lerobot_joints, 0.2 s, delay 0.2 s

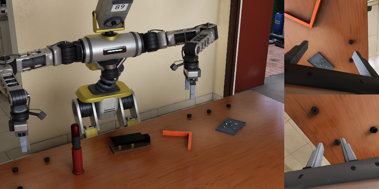R joints 88 78 -95 82 -89 84 -76, 417 -506 104, -1 0 -100, 99 -17 -1, 42. L joints 113 66 -109 120 -80 88 -58, 371 270 182, 0 0 -100, -94 34 0, 110. Torso joints 355. Base. Camera 1903 -668 916, -84 38 -39, 41 91 0
{"right_j1.pos": 88.2, "right_j2.pos": 77.9, "right_j3.pos": -94.6, "right_j4.pos": 82.5, "right_j5.pos": -89.4, "right_j6.pos": 84.1, "right_j7.pos": -75.7, "right_grip.pos": 38, "left_j1.pos": 113.4, "left_j2.pos": 66.2, "left_j3.pos": -108.5, "left_j4.pos": 120.4, "left_j5.pos": -80.5, "left_j6.pos": 87.9, "left_j7.pos": -57.6, "left_grip.pos": 100, "t1.pos": 355.0, "forward.pos": 0.0, "left.pos": 0.0, "turn_left.pos": 0.0}

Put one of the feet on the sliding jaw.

{"right_j1.pos": 81.2, "right_j2.pos": 75.3, "right_j3.pos": -95.4, "right_j4.pos": 70.4, "right_j5.pos": -87.2, "right_j6.pos": 76.4, "right_j7.pos": -74.1, "right_grip.pos": 38, "left_j1.pos": 112.6, "left_j2.pos": 66.2, "left_j3.pos": -109.0, "left_j4.pos": 120.5, "left_j5.pos": -81.4, "left_j6.pos": 87.0, "left_j7.pos": -57.5, "left_grip.pos": 100, "t1.pos": 361.9, "forward.pos": 0.0, "left.pos": 0.0, "turn_left.pos": 0.0}
